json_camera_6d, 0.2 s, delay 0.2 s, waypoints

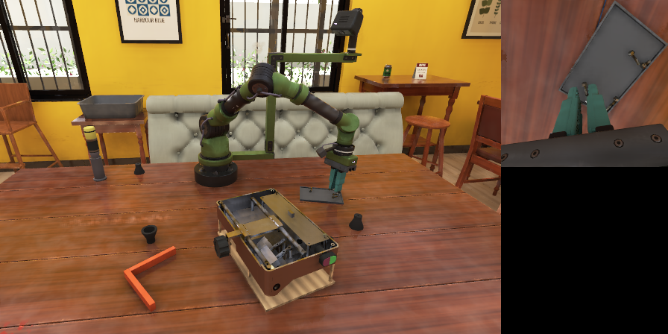R 292 67 1029, -7 93 37, -58 -34 74, 13. Camera 535, 1 -91 -42
{"arm": {"position": [0.292, 0.067, 1.029], "rotation": [-0.814, 0.157, -0.559, -0.576, -0.343, 0.742], "gripper": 0.013}}

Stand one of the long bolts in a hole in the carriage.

{"arm": {"position": [0.282, 0.092, 1.032], "rotation": [-0.808, 0.129, -0.575, -0.580, -0.345, 0.738], "gripper": 0.013}}
